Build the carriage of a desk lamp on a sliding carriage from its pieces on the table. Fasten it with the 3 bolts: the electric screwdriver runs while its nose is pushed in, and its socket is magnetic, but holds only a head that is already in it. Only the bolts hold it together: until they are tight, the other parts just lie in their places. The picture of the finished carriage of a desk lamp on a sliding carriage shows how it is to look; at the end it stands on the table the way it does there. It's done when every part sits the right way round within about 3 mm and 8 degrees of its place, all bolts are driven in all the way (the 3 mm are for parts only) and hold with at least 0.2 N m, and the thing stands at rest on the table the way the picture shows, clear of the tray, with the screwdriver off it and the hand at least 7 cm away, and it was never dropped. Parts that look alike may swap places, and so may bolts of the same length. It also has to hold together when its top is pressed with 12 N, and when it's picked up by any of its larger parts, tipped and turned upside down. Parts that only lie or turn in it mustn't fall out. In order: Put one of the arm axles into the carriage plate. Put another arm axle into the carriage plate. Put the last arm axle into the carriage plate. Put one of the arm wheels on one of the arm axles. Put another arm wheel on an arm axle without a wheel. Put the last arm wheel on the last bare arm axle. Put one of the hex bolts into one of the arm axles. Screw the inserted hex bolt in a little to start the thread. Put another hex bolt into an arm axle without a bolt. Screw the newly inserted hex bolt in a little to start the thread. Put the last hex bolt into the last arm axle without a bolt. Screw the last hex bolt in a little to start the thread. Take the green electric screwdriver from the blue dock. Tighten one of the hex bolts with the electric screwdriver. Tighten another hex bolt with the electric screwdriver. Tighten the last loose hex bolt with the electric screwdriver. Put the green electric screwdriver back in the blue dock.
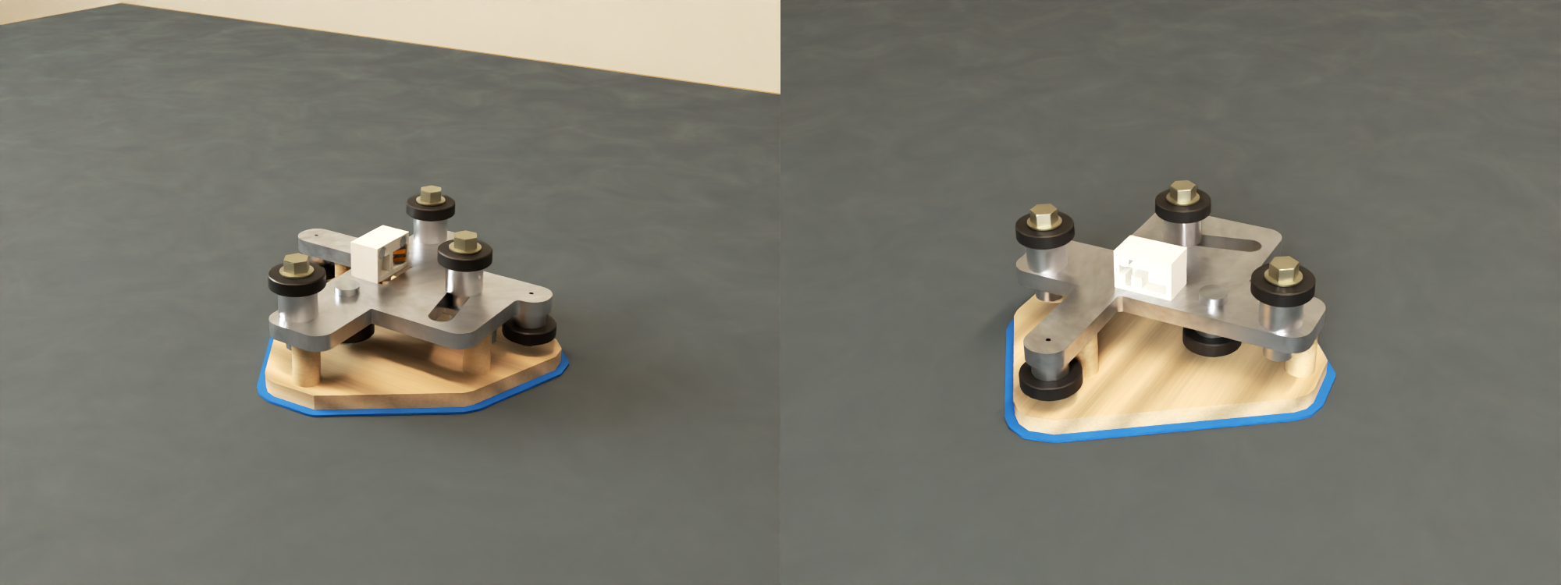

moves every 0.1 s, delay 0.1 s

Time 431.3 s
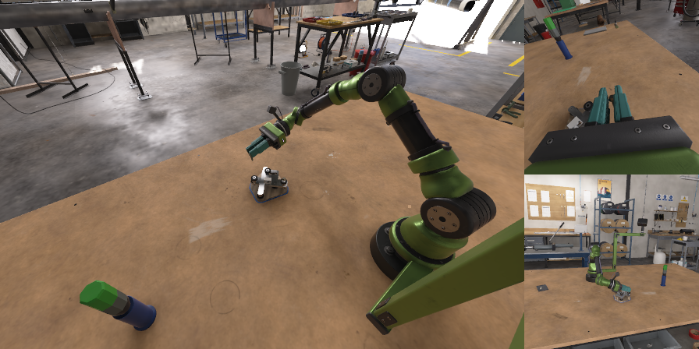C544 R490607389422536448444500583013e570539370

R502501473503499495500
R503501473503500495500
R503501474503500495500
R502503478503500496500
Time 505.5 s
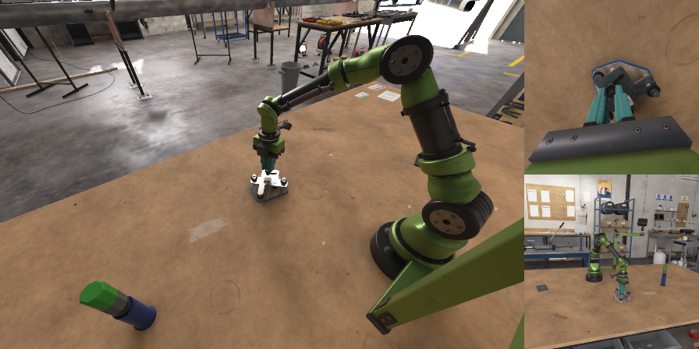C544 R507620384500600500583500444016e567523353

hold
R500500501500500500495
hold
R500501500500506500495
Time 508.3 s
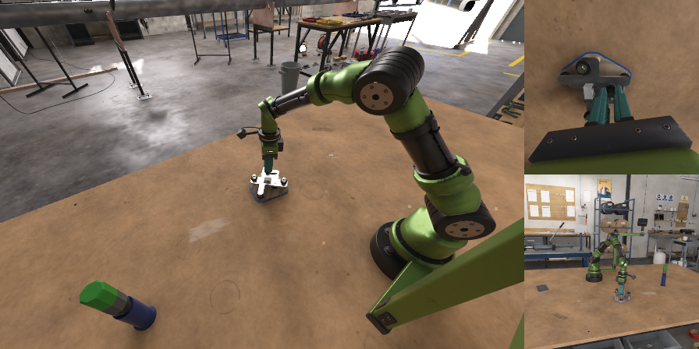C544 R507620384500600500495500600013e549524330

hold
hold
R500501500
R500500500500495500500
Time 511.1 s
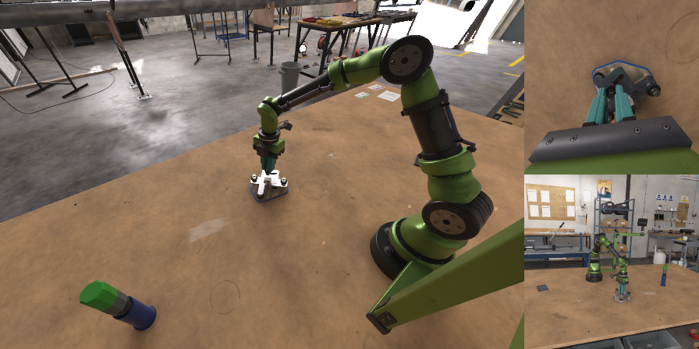C544 R507620384500600500583500444017e567523352

R500500500500500500504
R500500500500501500504
hold
hold
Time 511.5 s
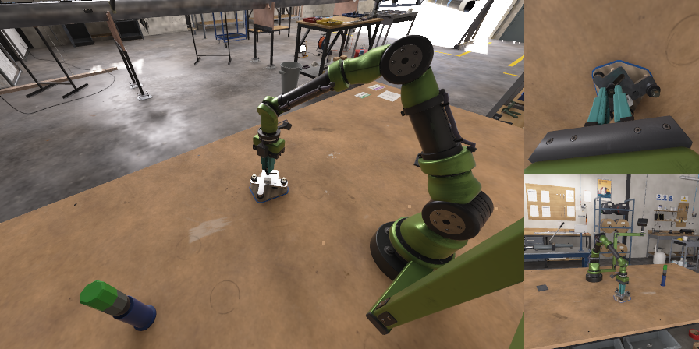C544 R507620384500600500583500444014e567523353

hold
hold
hold
R500501500500505500500
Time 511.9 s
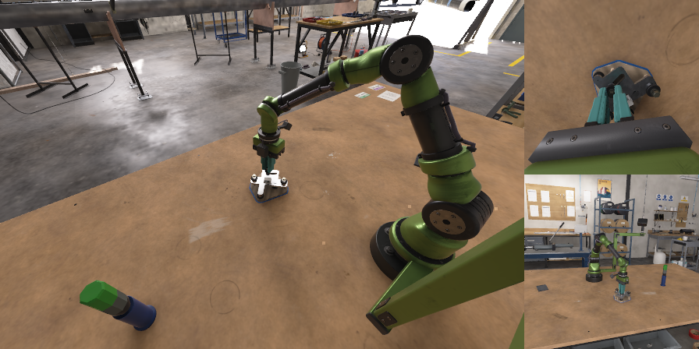C544 R507620384500600500583500444013e567523353

R500502500500516500500
R500502500500530500500
R500502500500542500500
R500502500500550500500
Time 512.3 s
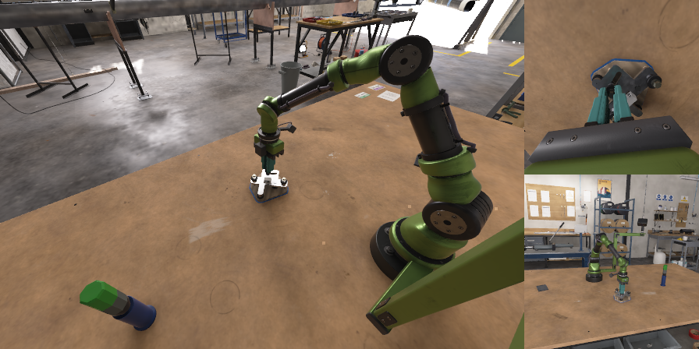C544 R507620384500600500562500421013e566523351

R500502500500553500500
R501502500500554500500
R501502500500554500500
R501502500500554500500
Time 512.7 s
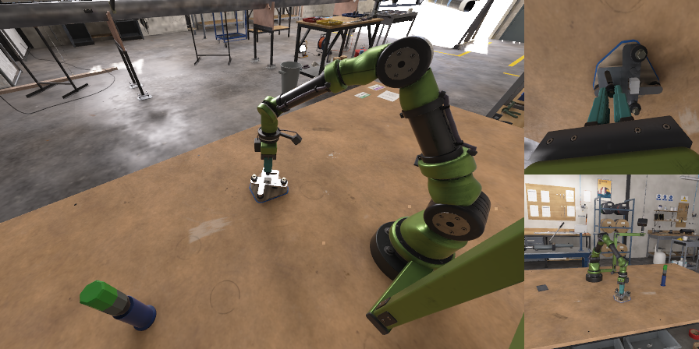C544 R507620384499600500489500401013e563522347

R501502500500554499500
R501502500499555499500
R501502500499555500500
R501502500500554500500
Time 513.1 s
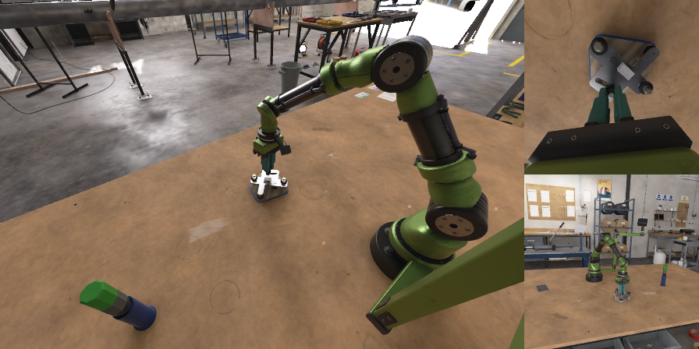C544 R507620384500600500421499439013e560522343

R501503499500554499500
R500503499500555499500
R500503500500555500500
R500503500500554500500
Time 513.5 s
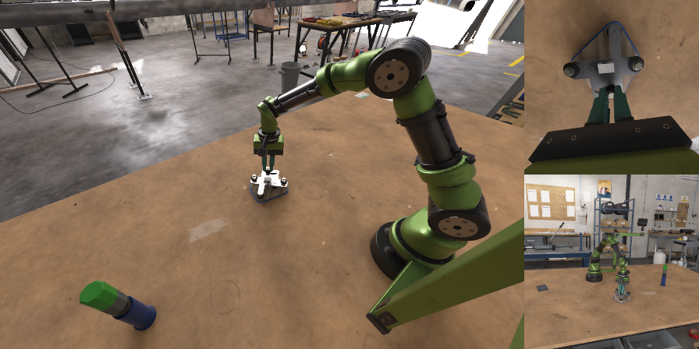C544 R507620384500600500401500514013e557522339

R500503499500554500500
R500503499500554500500e487504486
R500503499500554500500
R500503499500550500500
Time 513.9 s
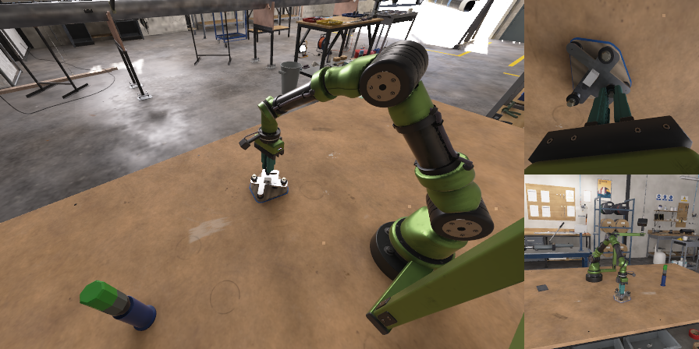C544 R507620384500600500441500580013e553523334

R500503499500542500500
R500503500500531500500
R500502502500518500500
R500502503500509500500
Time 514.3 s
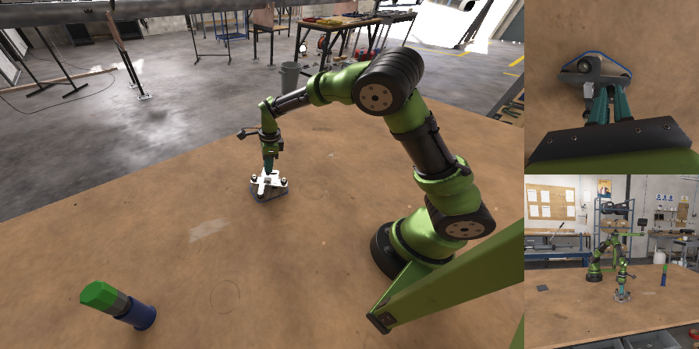C544 R507620384500600500491500600013e549524330

hold
hold
hold
hold
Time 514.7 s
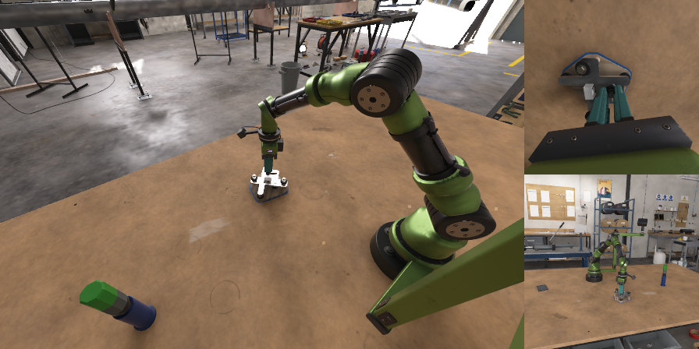C544 R507620384500600499496501600013e549525330

hold
R500502501
R500503500
R500503498
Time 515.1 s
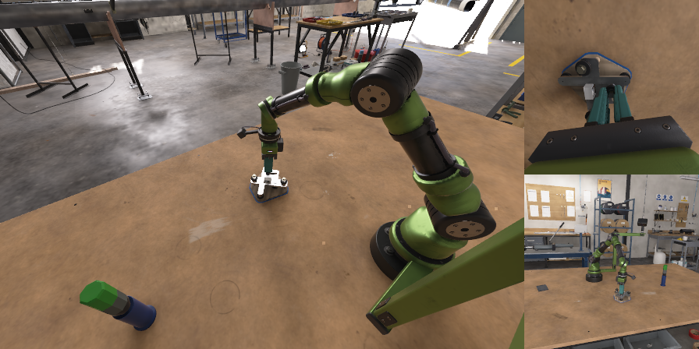C544 R507620384500600499496501600013e549525330

R500503497
hold
R500502497
hold
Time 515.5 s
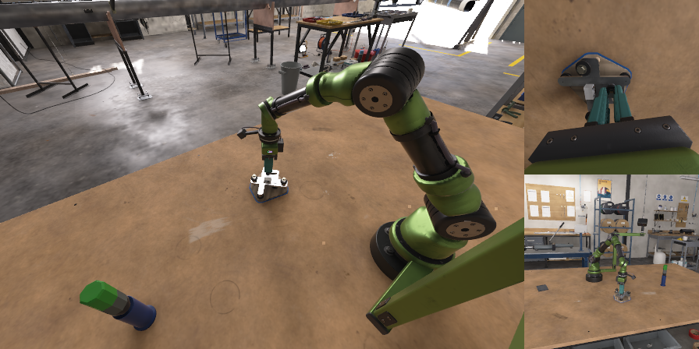C544 R507620384499600501496499600013e549524329

hold
hold
R500502498
R500502500499500499515
R500502501499500499511
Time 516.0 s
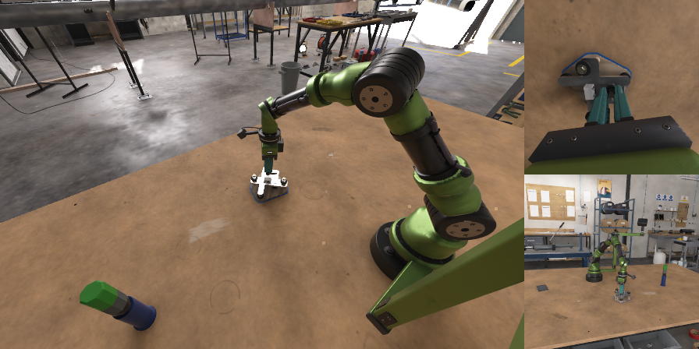C544 R507620384499600501496499600013e549524329

hold
hold
hold
hold
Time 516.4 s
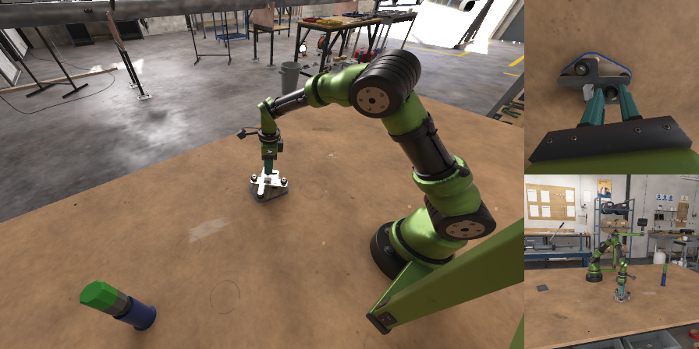C544 R507620384500600500496500600028e548525330

hold
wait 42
R499498499
R498489497500497500500
R495479493500492499537
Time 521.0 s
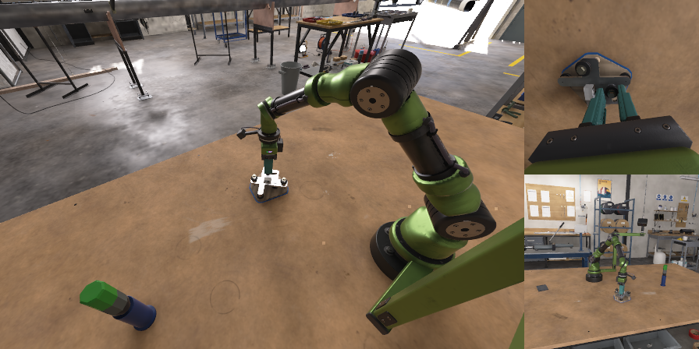C544 R507619383500600500496500600024e548525329

R489476482501481497500
R484478472501470495500
R481482466502465495500
R480486466502464495500
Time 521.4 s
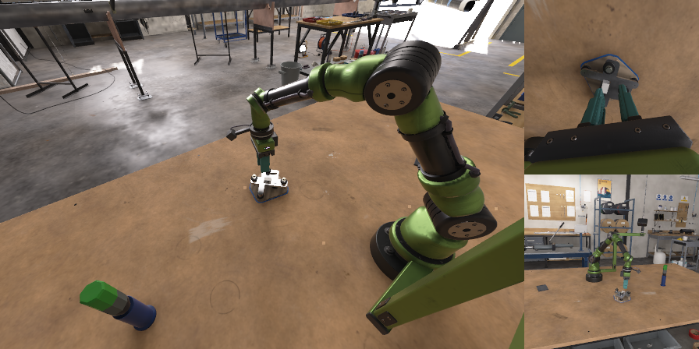C544 R502610375505600502463500593034e551522325

R480488466503463495500
R480489467504463495500
R479489467504464496500
R478488468505464497500
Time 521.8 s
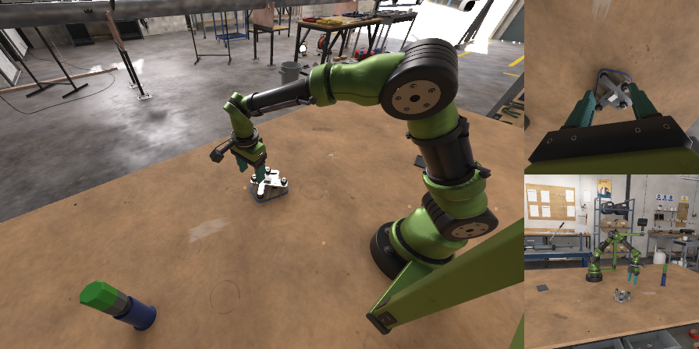C544 R493605360508599511420500560061e552520318

R478488468505464498500
R477488467505464498500e504496492
R477489467506464499500e505496497
R476489467506464500500
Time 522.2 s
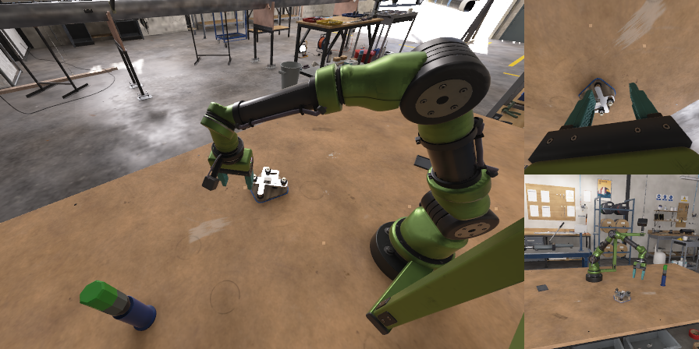C544 R484599345502597522400500509061e553518313

R476489466506464501500e505496496
R476488465505464501500
R476488465505464502500e505496500
R476488465505464503500
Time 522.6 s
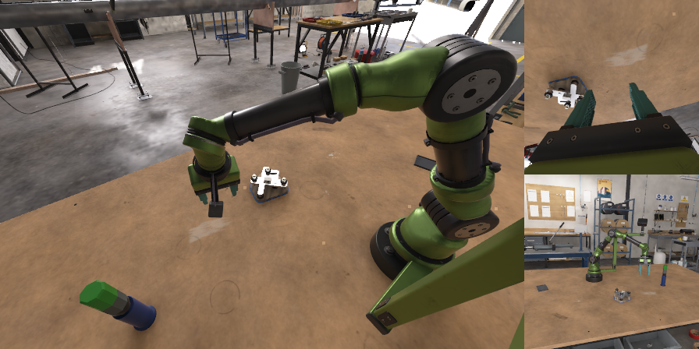C544 R474594331487595528410500456061e555517311

R476488465504464504500
R475488463504464505500
R475488463503464505500
R475488464502464505500
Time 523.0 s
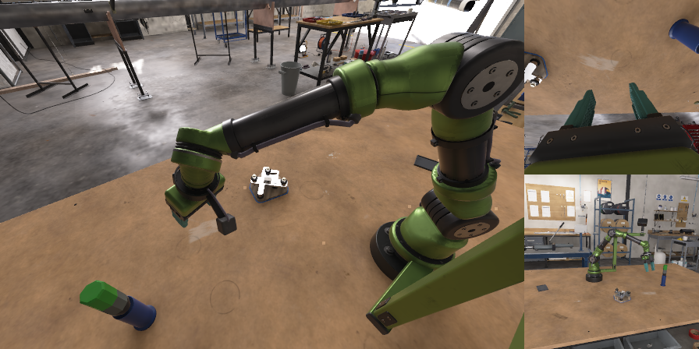C544 R463589315467592522446500416061e557516311

R476489463502464506500
R476489461501464506500
R477489461500463506500
R478489461499463506500
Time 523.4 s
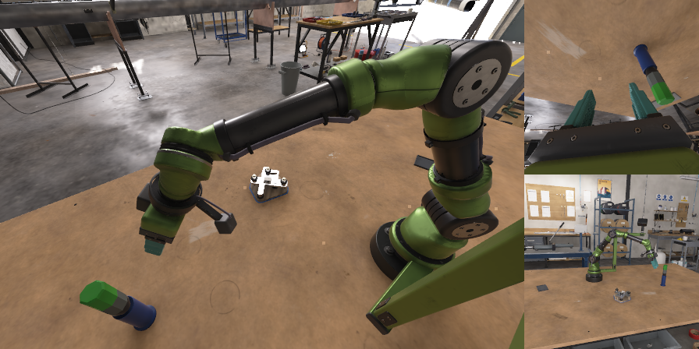C544 R453584298453588501497500400061e555517313

R479491461499464506500
R480494462498465506500
R485502472498474505500
R491509483499484503500
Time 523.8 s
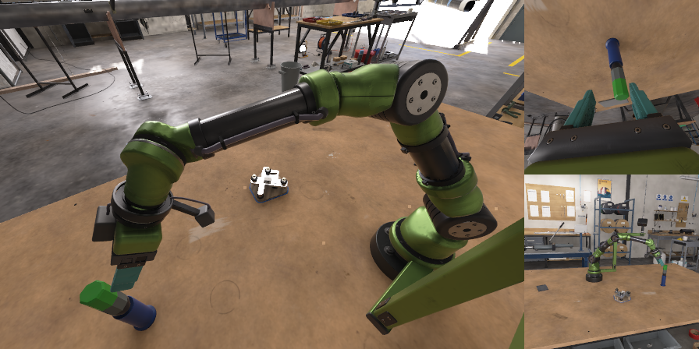C544 R445581282452584474547500412061e547523318

R496508492499492501500
hold
R500500500
hold
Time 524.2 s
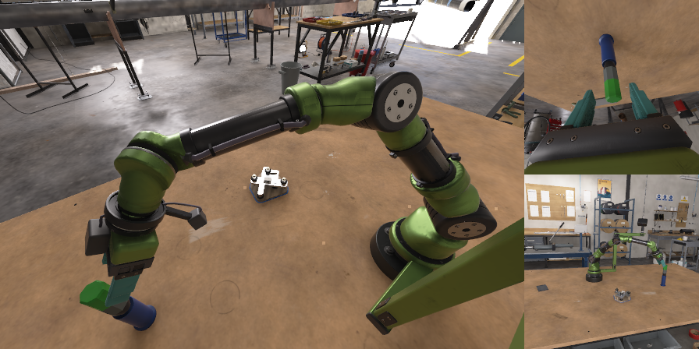C544 R443583279454583468556499417061e544528320

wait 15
R499502499
R495509497500499500500
R490516494
R487523492
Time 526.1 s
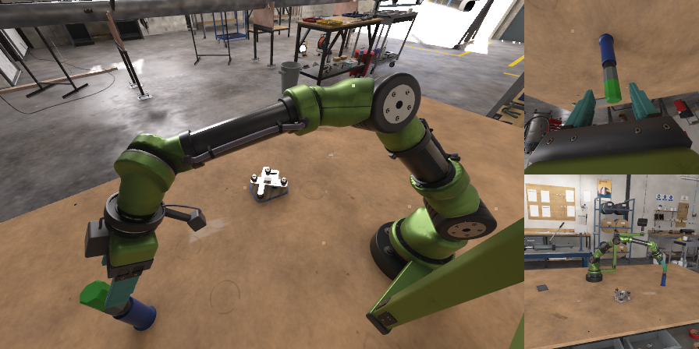C544 R442585278454583468556500417061e543529320

R486526490500499500500
R486525491
R488521492
R490518494
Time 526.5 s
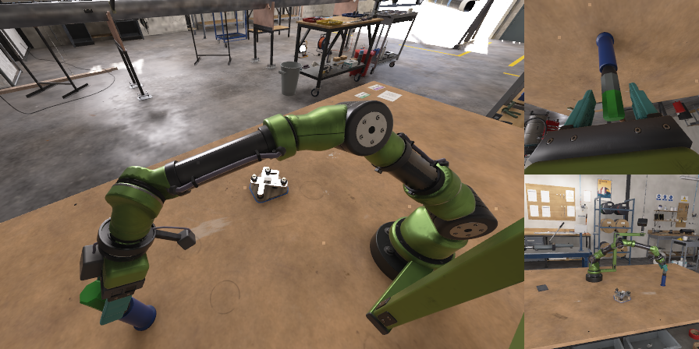C544 R437595274455583468557499418061e536537317

R492514495
R495508497
hold
hold
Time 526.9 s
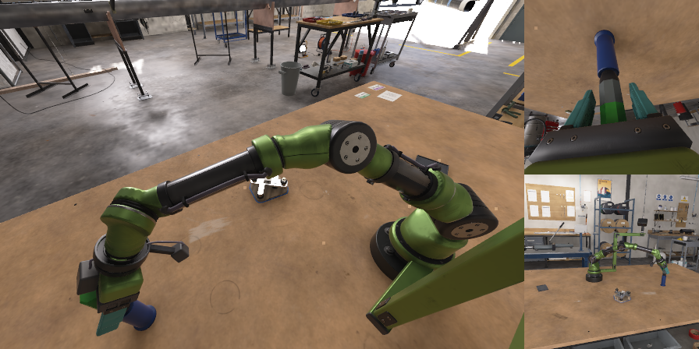C544 R433601272454583468557499418061e533542314

R500500500500500500493
hold
hold
hold
R500500500500500500493
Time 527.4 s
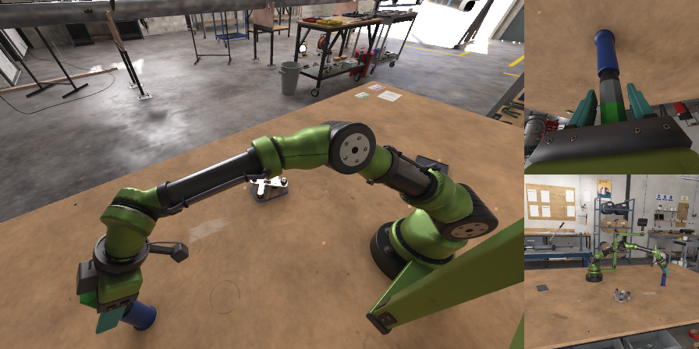C544 R433601272454583468557499418054e532542314

hold
R500500500500500500493
hold
R500500500500500500493
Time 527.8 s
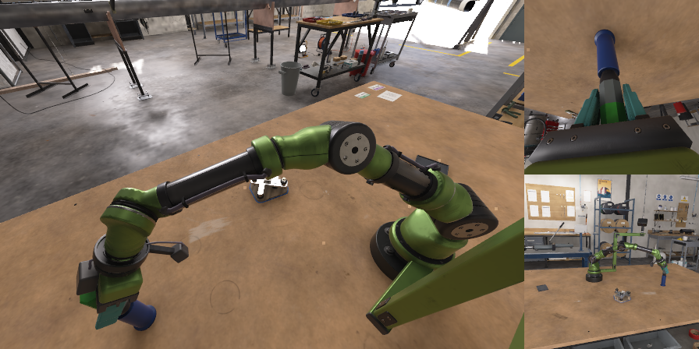C544 R433601272454583468557499418040e532542314

hold
hold
hold
R500500500500500500493
R500500500500500500504
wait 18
R500495500
R501485500
R500471500
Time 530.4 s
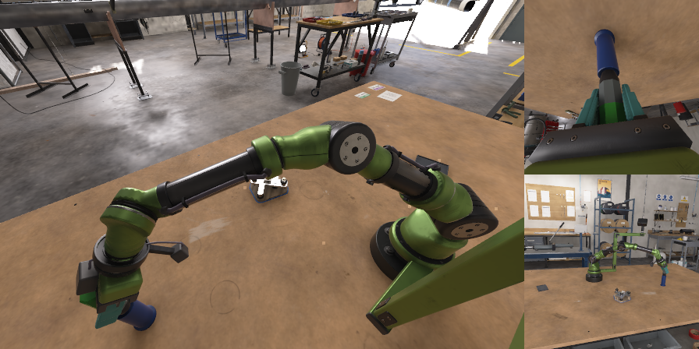C544 R433601272454583468557499418038e533542314

R500461500
R500457500
R500457499
R500457501
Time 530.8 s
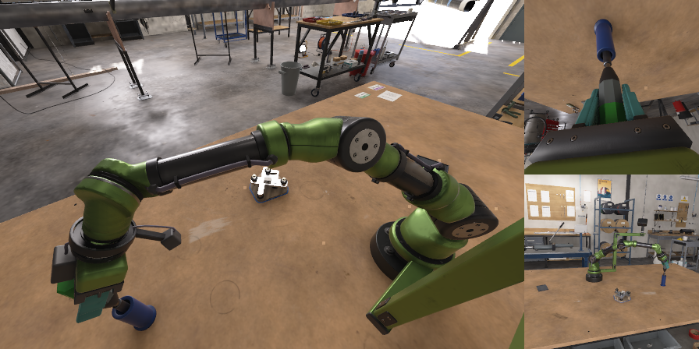C544 R433587272454583468557499418038e534539312

R502460504500501501500
R507469513500503501500
R515484526500505500500
R521496536500507500500
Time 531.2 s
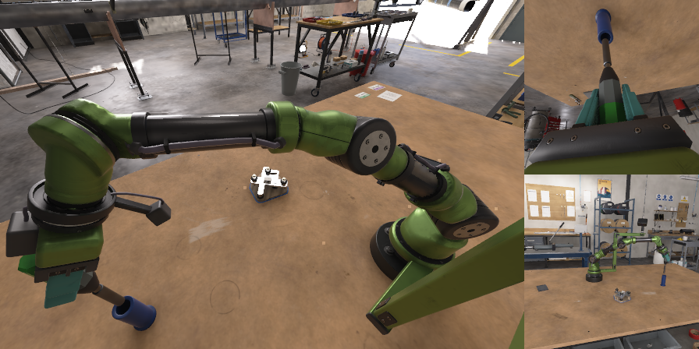C544 R435570274453583469556500417038e536536310

R525503542500508500500
R526505545500509499500
R526505546500509499500
R526505546500509499500
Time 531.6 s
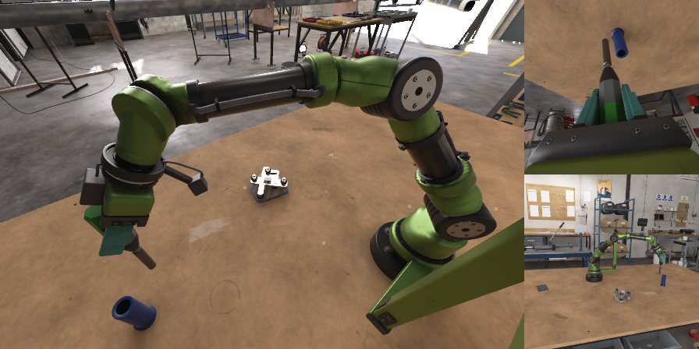C544 R444571292450582474545500411038e549522322

R527504546500509500500
R527504546500509500500
R527504545501509499500
R527504545501509499500
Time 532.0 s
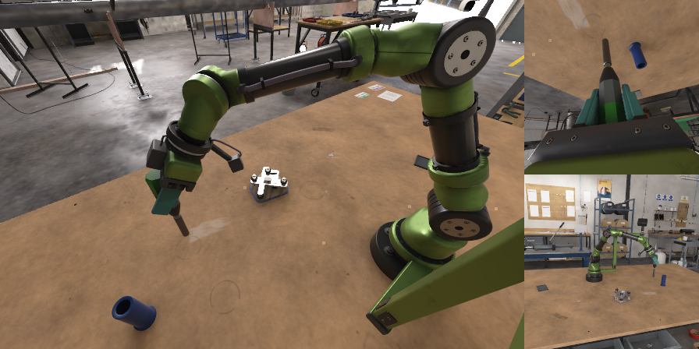C544 R455573312446582481533500406038e563514328

R527503545500509500500
R527504546500509500500
R527504546500509499500
R527504546500509499500
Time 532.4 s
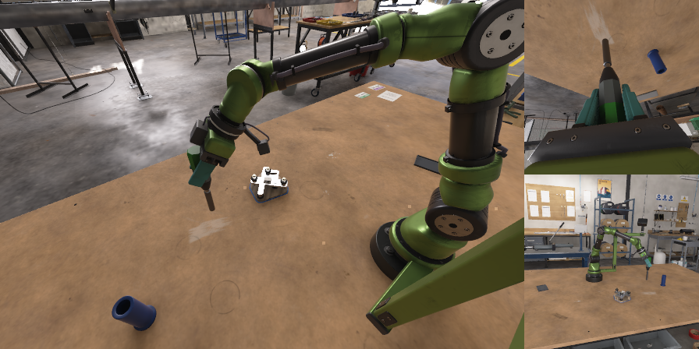C544 R467575332444582489520500402038e574509330

R527504545500509500500
R527504545500509500500
R527504546500509500500
R527504547500509500500
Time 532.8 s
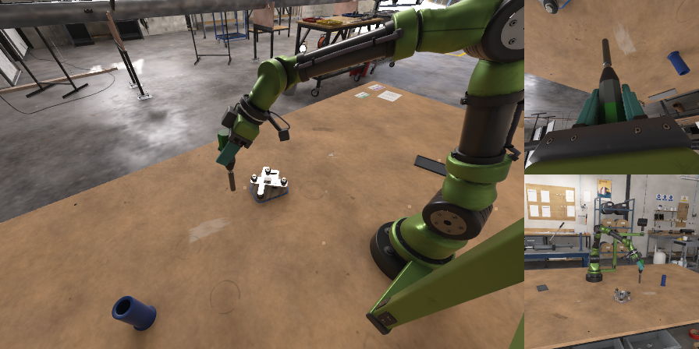C544 R478577351444583496506500400038e581507330

R527505546500509499500
R525505542500508499500
R517509528501506500500
R507513513
